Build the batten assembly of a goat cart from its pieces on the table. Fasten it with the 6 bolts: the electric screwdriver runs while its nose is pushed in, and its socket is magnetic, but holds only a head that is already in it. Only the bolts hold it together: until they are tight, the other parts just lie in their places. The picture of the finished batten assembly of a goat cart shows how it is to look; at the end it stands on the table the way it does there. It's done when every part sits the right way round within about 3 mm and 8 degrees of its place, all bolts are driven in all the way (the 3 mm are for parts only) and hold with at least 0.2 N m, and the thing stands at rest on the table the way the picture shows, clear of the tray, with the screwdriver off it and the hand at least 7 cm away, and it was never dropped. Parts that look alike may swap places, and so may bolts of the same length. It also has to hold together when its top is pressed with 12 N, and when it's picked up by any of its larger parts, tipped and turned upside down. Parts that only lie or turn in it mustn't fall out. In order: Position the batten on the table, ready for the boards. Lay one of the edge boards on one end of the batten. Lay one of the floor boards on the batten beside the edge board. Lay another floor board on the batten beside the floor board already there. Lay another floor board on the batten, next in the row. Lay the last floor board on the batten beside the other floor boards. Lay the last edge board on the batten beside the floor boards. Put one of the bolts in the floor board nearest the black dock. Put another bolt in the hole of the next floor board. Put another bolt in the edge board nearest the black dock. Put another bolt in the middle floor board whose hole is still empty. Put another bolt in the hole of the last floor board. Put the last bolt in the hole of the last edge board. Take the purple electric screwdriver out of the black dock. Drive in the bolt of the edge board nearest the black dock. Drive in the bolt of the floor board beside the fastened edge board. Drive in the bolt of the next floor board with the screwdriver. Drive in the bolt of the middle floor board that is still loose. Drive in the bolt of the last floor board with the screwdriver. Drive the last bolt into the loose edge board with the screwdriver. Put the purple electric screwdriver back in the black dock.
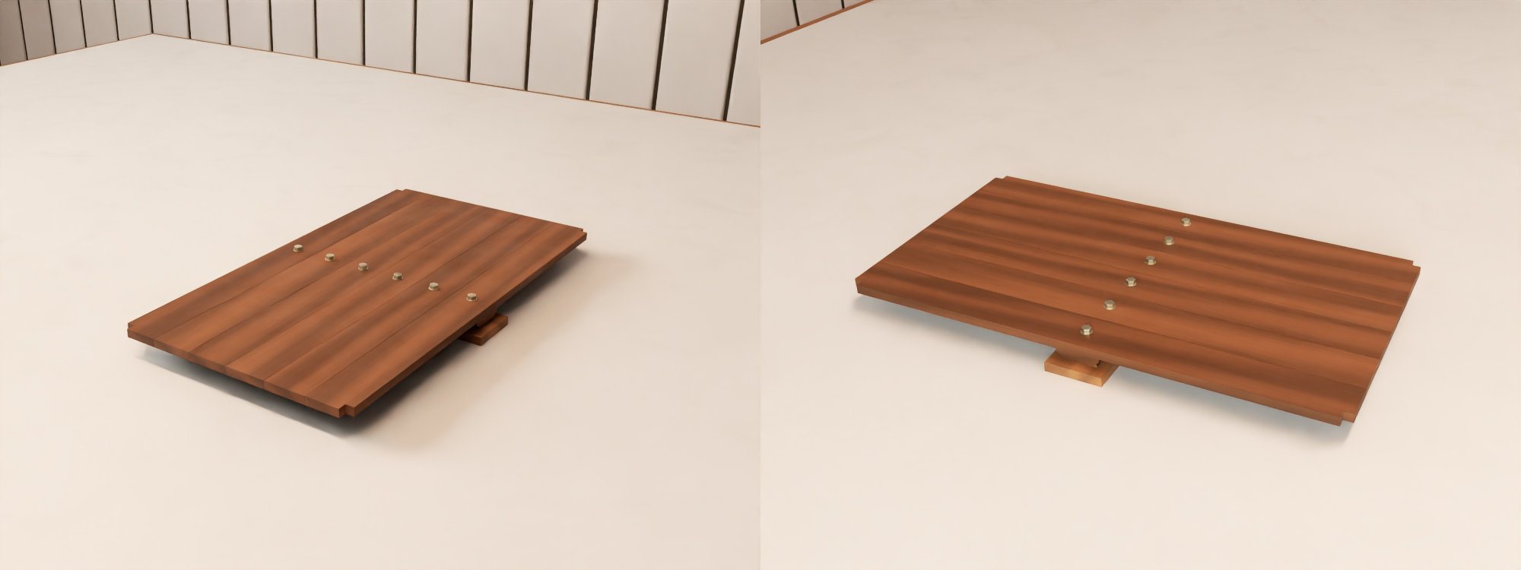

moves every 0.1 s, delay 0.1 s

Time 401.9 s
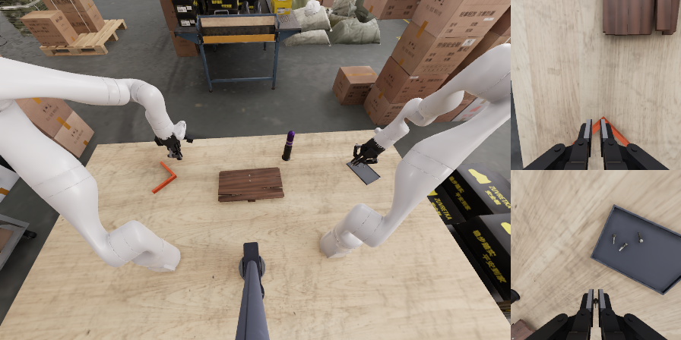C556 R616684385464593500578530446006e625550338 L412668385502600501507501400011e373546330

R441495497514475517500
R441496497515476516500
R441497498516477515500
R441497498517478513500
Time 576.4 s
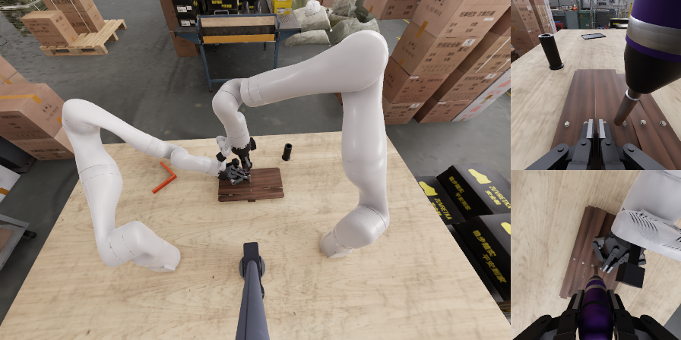C556 R490658364510599502461503592033e546542339 L490694372583555506507500400006e362599368

hold
hold
hold
hold
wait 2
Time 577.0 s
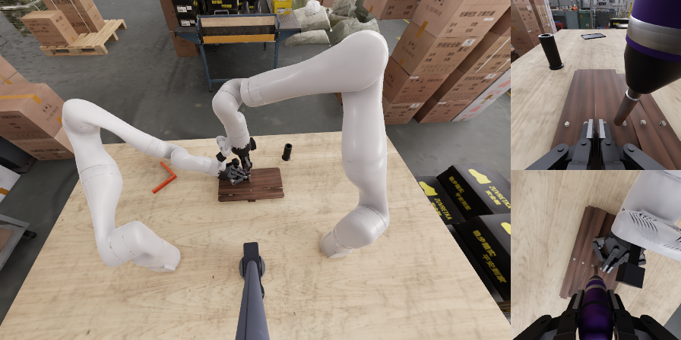C556 R490658364510599502461503592033e546542339 L490694372583555506507500400006e362599368

hold
hold
hold
hold
hold
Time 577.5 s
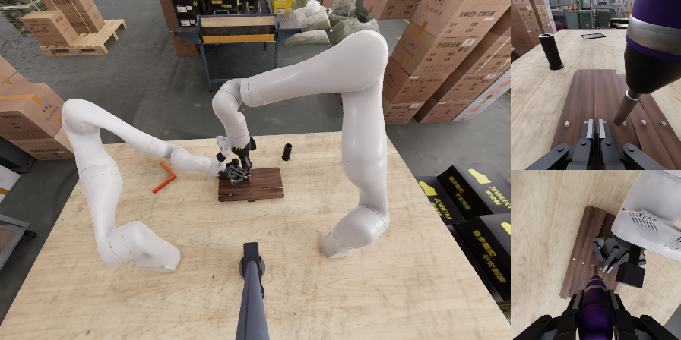C556 R490658364510599502461503592033e546542339 L490694372583555506507500400006e362599368

hold
hold
hold
hold
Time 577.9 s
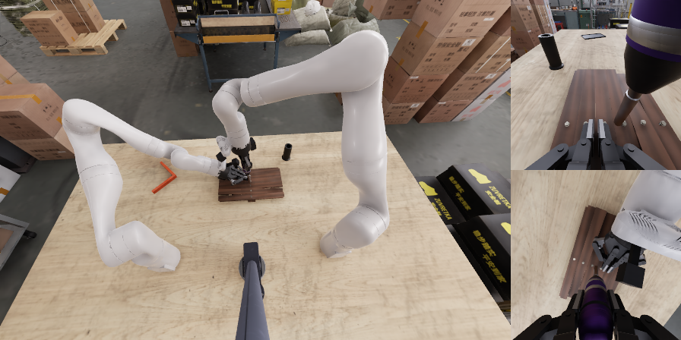C556 R490658364510599502461503592033e546542339 L490694372583555506507500400006e362600368

hold
hold
hold
hold
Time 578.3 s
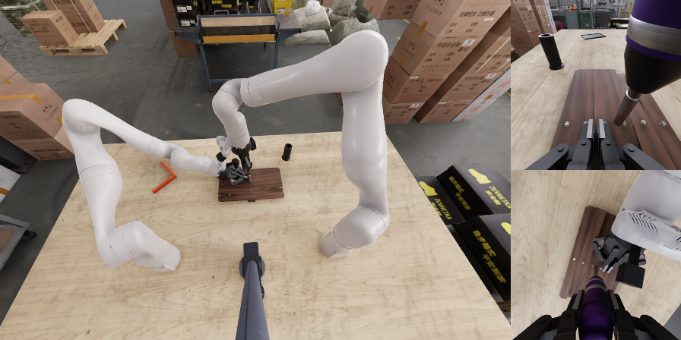C556 R490658364510599502461503592033e546542339 L490694372583555506507500400006e362600368

hold
hold
hold
hold
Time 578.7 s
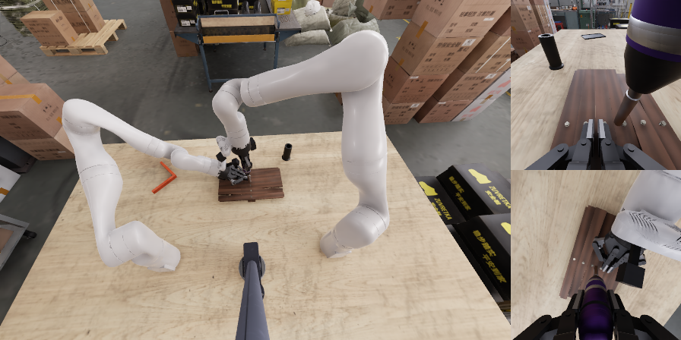C556 R490658364510599502461503592033e546542339 L490694372583555506507500400006e362600368

hold
hold
hold
hold
hold
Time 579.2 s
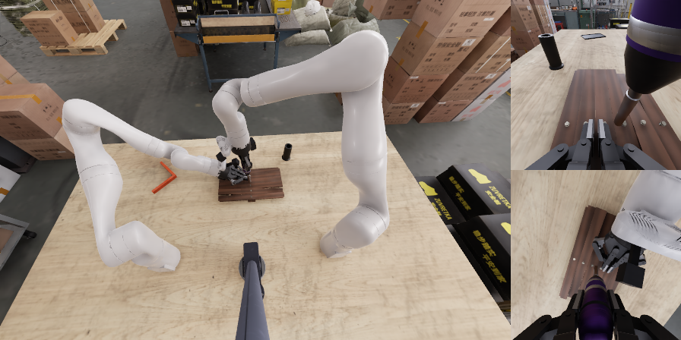C556 R490658364510599502461503592033e546542339 L490694372583555506507500400006e362600368

hold
hold
hold
hold
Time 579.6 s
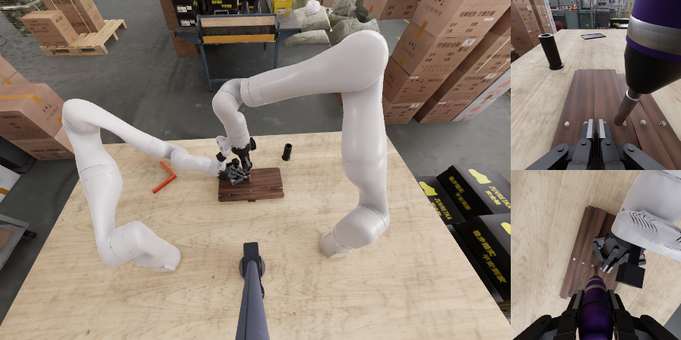C556 R490658364510599502461503592033e546542339 L490694372583555506507500400006e362600368

hold
hold
R500499499
R501500496
R501501494
